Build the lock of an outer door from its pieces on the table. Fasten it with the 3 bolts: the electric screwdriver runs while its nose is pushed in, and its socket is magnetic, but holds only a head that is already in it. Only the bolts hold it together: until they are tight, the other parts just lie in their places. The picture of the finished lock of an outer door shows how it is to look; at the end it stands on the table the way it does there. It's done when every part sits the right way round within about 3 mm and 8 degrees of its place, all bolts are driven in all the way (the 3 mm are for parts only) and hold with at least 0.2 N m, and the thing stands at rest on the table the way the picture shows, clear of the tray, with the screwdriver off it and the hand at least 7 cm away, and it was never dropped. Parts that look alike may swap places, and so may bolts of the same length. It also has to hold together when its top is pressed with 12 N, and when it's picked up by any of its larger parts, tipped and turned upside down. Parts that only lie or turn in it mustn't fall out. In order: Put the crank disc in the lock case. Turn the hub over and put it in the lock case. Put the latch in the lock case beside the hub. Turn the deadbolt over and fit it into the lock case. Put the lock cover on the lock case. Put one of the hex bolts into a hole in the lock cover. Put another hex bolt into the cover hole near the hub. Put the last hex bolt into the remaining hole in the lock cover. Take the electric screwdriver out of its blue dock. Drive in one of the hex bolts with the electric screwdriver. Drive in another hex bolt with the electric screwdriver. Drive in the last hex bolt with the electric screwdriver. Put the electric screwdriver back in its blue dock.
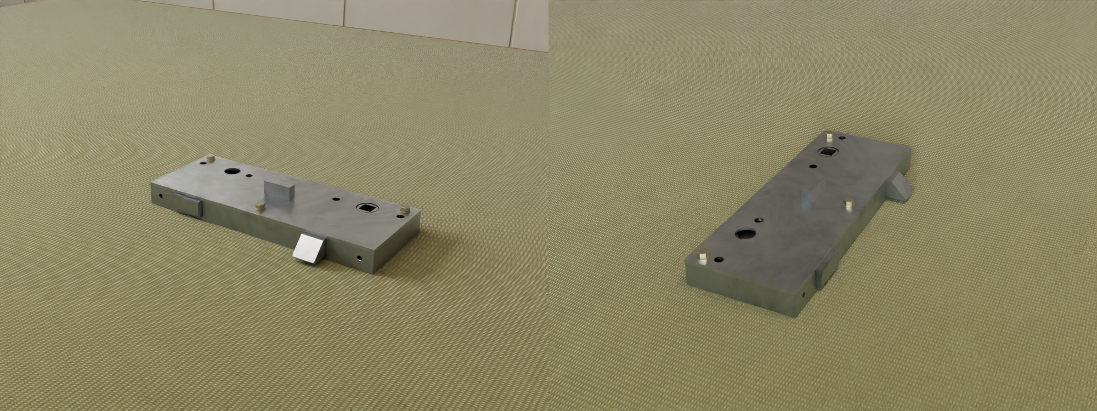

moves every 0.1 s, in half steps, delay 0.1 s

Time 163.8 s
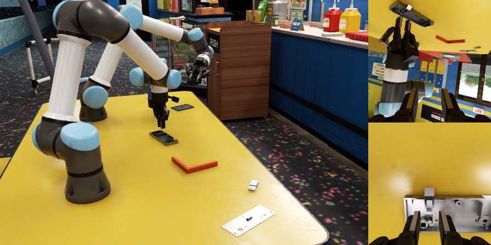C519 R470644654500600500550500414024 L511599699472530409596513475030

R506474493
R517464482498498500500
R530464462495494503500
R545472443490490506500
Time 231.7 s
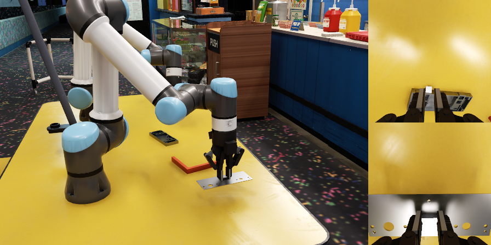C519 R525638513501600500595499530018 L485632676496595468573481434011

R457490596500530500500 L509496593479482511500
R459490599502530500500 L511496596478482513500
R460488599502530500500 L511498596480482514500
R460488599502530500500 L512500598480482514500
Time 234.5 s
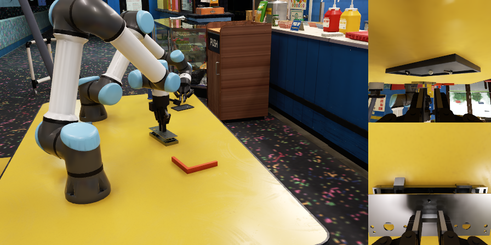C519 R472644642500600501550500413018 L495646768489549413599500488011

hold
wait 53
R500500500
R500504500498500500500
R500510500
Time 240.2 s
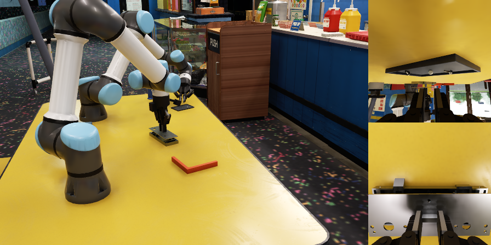C519 R472644642500600501550500413018 L495646768489549413599500488011

R502516500498500500500
R502518500498500500500
R500512500
R500508500
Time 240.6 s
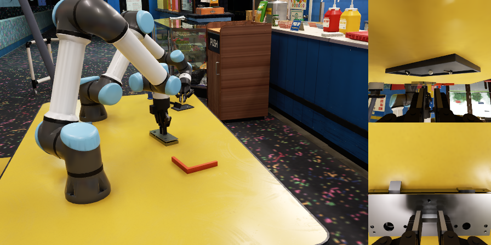C519 R472648642501600499550499413018 L495646768489549413599500488011

R500506500
R500506500
hold
R500502500
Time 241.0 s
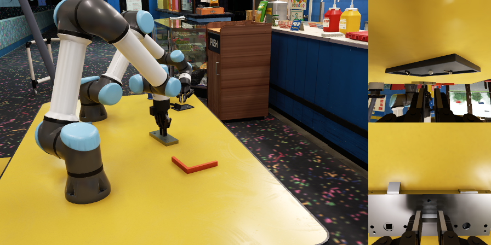C519 R472649642501600499550499413018 L495646768489549413599500488011

hold
hold
hold
hold
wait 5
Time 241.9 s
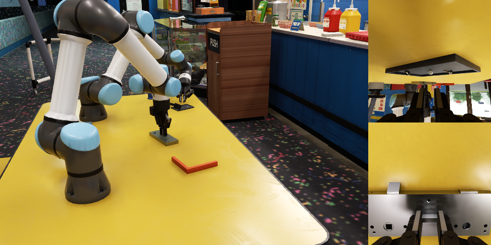C519 R472649642501600499550499413018 L495646768489549413599500488011

hold
hold
hold
hold
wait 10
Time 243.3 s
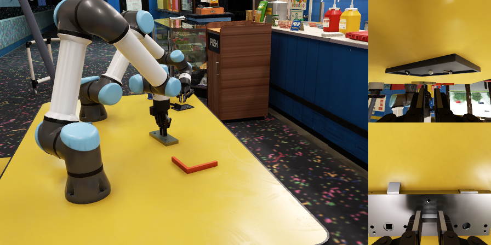C519 R472649642501600499550499413018 L495646768489549413599500488011

hold
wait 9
R498502500
hold
hold
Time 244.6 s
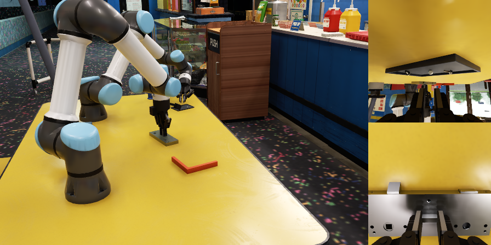C519 R472649642501600499550499413018 L495646768489549413599500488011

hold
hold
hold
hold
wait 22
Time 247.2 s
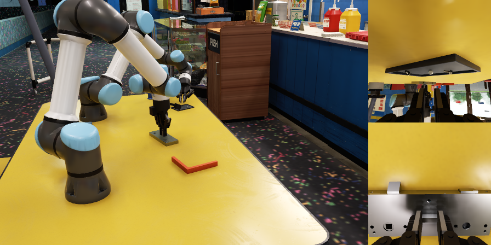C519 R472649642501600499550499413018 L495646768489549413599500488011

hold
hold
hold
R500502500500500500515
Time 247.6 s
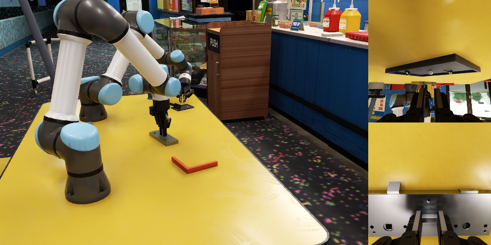C519 R472649642501600499550499413018 L495646768489549413599500488011

R500502500500500500510
hold
hold
hold
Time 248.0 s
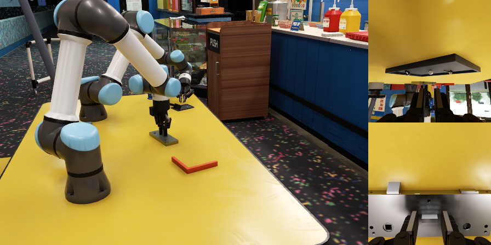C519 R472649642501600499550499413029 L495646768489549413599500488011

R500496500
R500490500
R500476500
R500466498
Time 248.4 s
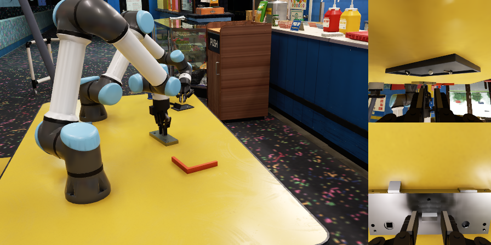C519 R472648642501600499550499413029 L495646768489549413599500488011

R502468499
R502476500
R502488500
hold
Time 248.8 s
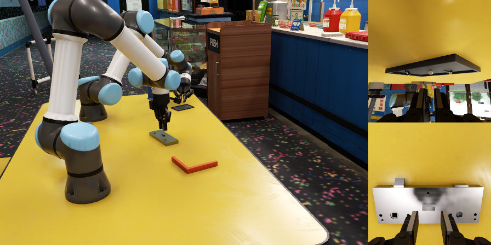C519 R472642642501600499550499413029 L495646768489549413599500488011

R500500500
hold
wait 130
L500504498
L499508496
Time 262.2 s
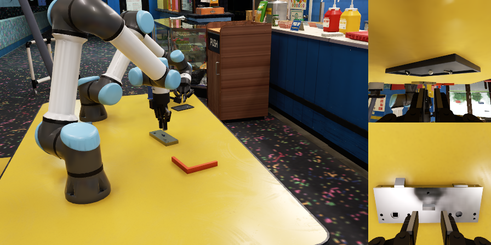C519 R472642642501600499550499413029 L495646768489549413599500488011

L500512492
L500516492
L500518492
L500516494
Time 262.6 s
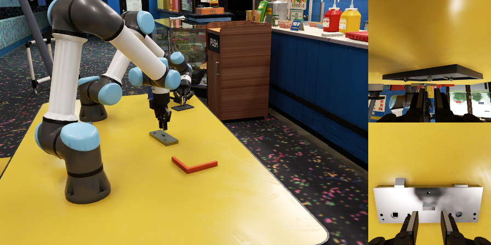C519 R472642642501600499550499413029 L495649766489549413599500488011

L499512496
L500510498
L500506500
L500504500
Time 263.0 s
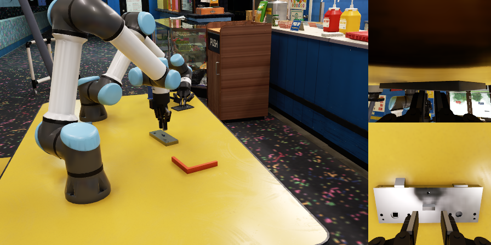C519 R472642642501600499550499413029 L495652766489549413599500488011

L500504500
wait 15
L500502502
hold
hold
hold
hold
hold
hold
hold
hold
hold
hold
hold
L500502500500500500495
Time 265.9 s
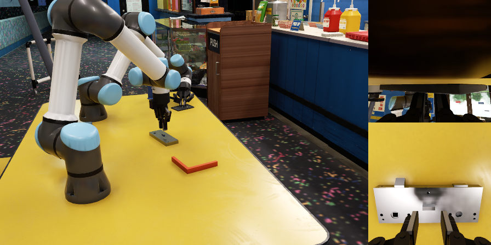C519 R472642642501600499550499413029 L495652766489549413599500488011

hold
hold
hold
hold
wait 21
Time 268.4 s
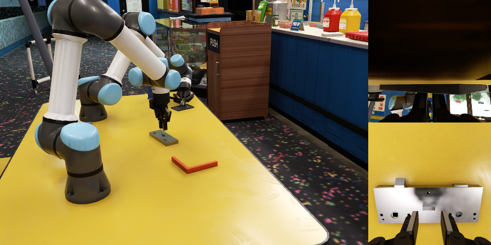C519 R472642642501600499550499413029 L495652766489548413599500488006

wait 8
R500494498 L500496500
R500480494 L499486498
R504464483500502500500 L499472487502500499500
R512450468500504500500 L496456474503500497500
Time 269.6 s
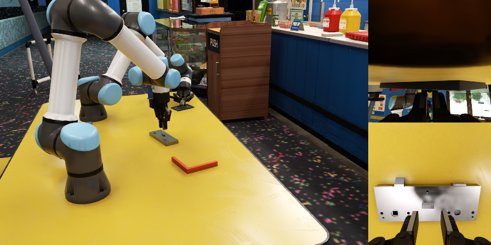C519 R472640641501600499550499413029 L495651766489548413599500488006

R521444450500508500500 L494452457506502491500
R527446435500514500500 L489466437511506482500
R531450425500518502500 L486480418517510475500
R534456424500518502500 L484486409519510474500
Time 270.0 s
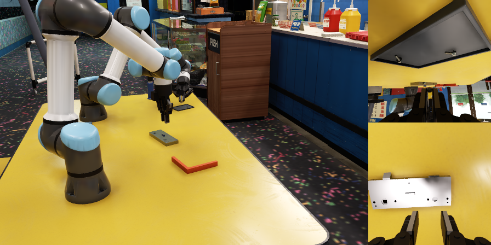C519 R476628631501600500544499410029 L494642756492553416599493486006

R535464418500518500500 L486486401519510472500
R538476415498518500500 L488490400521512472500
R537488412498518500500 L490492402523512473500
R536492414498518500500 L489488406523514473500
